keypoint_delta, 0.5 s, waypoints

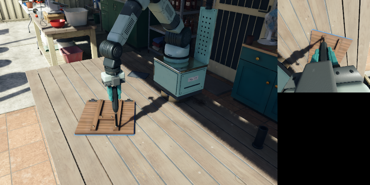R -110 523 882, 2 100 0, -91 1 -41, 29. Camera 729, 0 49 87, 100 0 0

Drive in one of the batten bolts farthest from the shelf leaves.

R500502503469500488522499512
